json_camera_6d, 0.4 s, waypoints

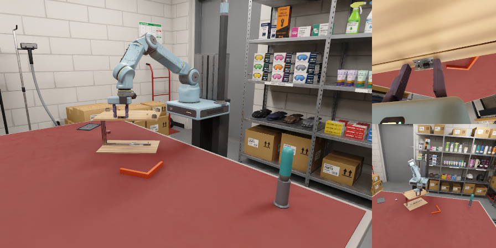R -288 -43 1151, -1 98 19, 100 1 -1, 44. Base. Camera 450, 1 -97 -26
{"arm": {"position": [-0.288, -0.043, 1.151], "rotation": [0.015, -0.194, 0.981, 1.000, 0.015, -0.012], "gripper": 0.044}, "base": [0.000, 0.000, 0.000]}

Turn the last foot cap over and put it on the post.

{"arm": {"position": [-0.286, -0.044, 1.152], "rotation": [0.015, -0.194, 0.981, 1.000, 0.016, -0.012], "gripper": 0.044}, "base": [0.000, 0.000, 0.000]}
